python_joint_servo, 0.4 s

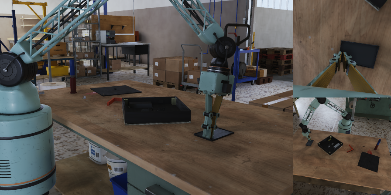R joints 85 47 93 -9 48 -127, 60 -802 27, -13 11 -98, 74 -65 -17, 6. Torso joints 5. Base. Camera -1076 -732 419, 96 15 -22, 16 -99 0
arm.servo_j([1.483, 0.814, 1.617, -0.161, 0.841, -2.210])
arm.gripper.move(0.006)
torso.move(0.005)
base.move(0.000, 0.000, 0.000)

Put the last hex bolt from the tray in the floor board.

arm.servo_j([1.479, 0.798, 1.623, -0.156, 0.855, -2.201])
arm.gripper.move(0.004)
